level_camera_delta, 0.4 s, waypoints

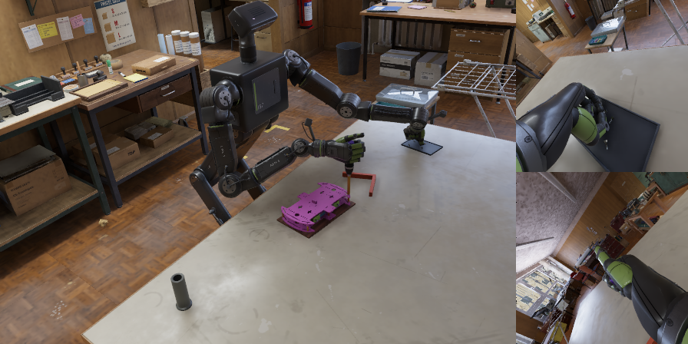R 303 746 1384, 94 -3 35, 35 -4 -94, 0, tips 67 94 80, 22 46 77, 5 44 76, -11 42 75, -29 44 75. L 636 1002 1784, 21 98 2, 6 1 -100, 0, tips 19 -40 104, 20 -54 106, 7 -45 62, -10 -43 56, -22 -42 51. Base. Camera 1759, -5 52 85, 100 9 0

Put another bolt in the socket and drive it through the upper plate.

R502497499501500500500t498501500i500500496m500500495r500500496l500500499 L501497500500500501500t500496499i500504499m500501501r500500500l500500501 B500500500
